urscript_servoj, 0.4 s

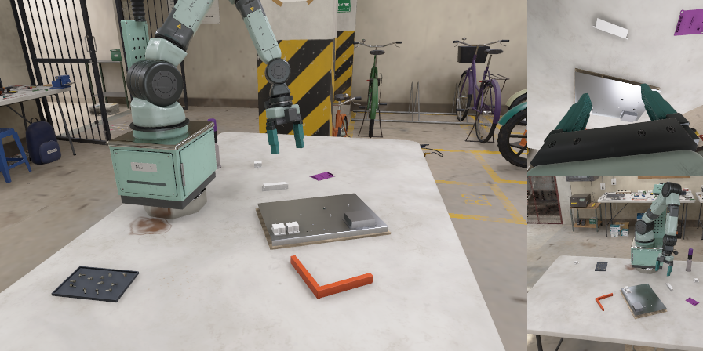R joints -57 32 -30 132 13 15 57, 336 117 932, 17 -15 -97, 62 79 -1, 88. Camera 550 -932 1271, -25 89 -37, 97 26 -2
servoj([-0.9929, 0.5602, -0.5282, 2.3121, 0.2236, 0.2654, 0.9957])
rq_move(17)

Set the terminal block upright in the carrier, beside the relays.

servoj([-1.3305, 0.8165, -0.6553, 2.2537, 0.3915, 0.2810, 1.3732])
